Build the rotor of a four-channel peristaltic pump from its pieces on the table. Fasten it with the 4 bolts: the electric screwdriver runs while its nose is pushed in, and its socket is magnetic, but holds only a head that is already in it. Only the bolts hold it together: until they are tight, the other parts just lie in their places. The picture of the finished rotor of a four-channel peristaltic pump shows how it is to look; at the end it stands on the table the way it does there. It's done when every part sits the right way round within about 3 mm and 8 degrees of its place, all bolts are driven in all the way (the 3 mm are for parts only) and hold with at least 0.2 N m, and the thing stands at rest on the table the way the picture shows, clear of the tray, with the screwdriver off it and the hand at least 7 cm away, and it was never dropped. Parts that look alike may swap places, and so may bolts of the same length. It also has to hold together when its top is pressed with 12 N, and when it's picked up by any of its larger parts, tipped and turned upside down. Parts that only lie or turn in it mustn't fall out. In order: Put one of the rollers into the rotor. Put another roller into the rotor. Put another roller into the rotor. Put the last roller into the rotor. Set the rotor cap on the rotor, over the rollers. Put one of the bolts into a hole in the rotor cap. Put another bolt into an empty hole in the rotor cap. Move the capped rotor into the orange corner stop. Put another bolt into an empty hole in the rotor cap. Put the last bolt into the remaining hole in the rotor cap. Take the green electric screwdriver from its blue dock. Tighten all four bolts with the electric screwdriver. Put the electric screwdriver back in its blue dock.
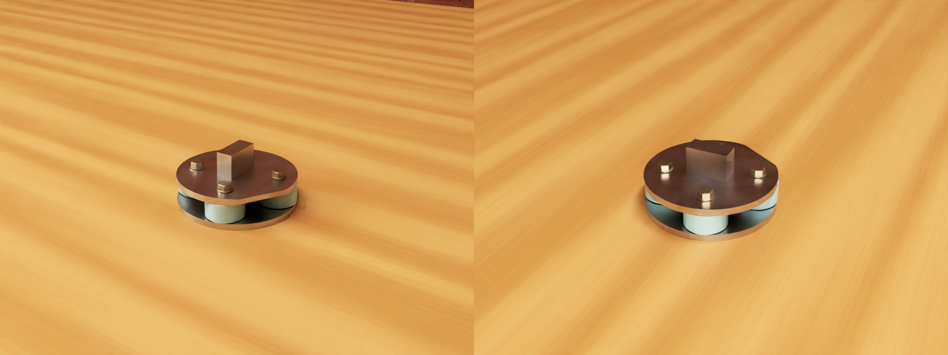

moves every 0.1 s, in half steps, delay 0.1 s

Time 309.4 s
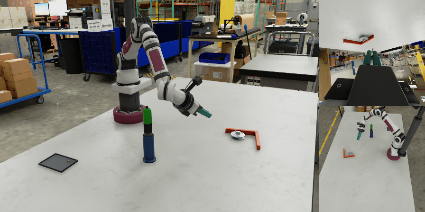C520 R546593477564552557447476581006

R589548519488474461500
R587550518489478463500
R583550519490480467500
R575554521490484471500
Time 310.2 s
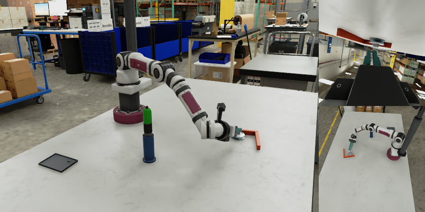C520 R576614485562533571423512562006

hold
R500502500
hold
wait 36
R507502505
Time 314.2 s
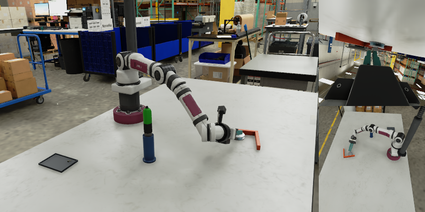C520 R577616486563533570423512563006

R512502510501500502500
R511502508
hold
R501500502500502500500
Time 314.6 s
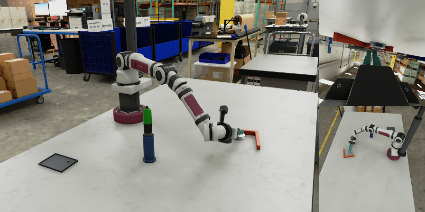C520 R579617487562534570423512563006

R500500500
hold
hold
hold
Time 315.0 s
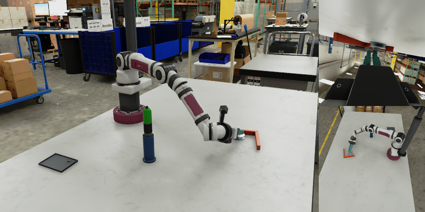C520 R579617487563534570424512563006

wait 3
R500504500501500502500
R500510500502500504500
R500508500
R500504500
hold
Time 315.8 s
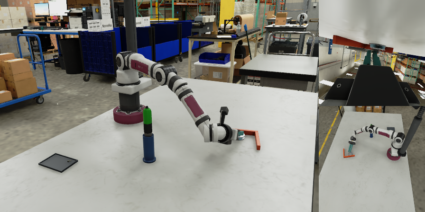C520 R579618487562534570423510563006

hold
hold
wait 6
R500502500499500498500
R500504500496500497500
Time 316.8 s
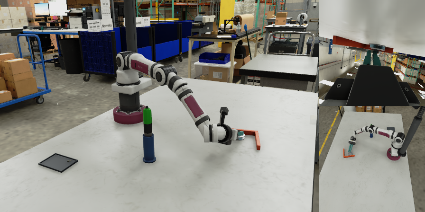C520 R579618488563534570423510564006

R500506500496500497500
hold
R500500500
hold
